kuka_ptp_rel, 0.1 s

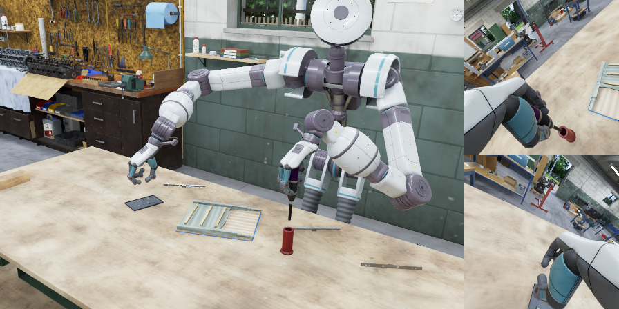R joints 73 74 -76 95 47 -49 58, 704 -556 903, 0 0 -100, 94 -34 0, 7, tips 24 39 133, 27 78 135, 9 54 93. L joints 49 28 -34 127 26 -104 35, 597 84 1020, -4 4 -100, -98 21 5, 24, tips 21 -31 152, 35 -74 154, 11 -76 155. Torso joints 526. Base. Camera 1833 665 1608, -78 -53 -33, -57 82 3

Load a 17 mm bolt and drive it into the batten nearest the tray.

R: PTP_REL {A1 -0.05, A2 0.06, A3 -0.01, A4 -0.08, A5 0.10, A6 0.18, A7 -0.08}
R: GRIP(6.6)
L: PTP_REL {A1 0.08, A2 -0.11, A3 -0.14, A4 0.02, A5 -0.12, A6 -0.14, A7 0.06}
L: GRIP(8.4)
SET_base({forward -0.5, left -1.4, turn_left -0.01})
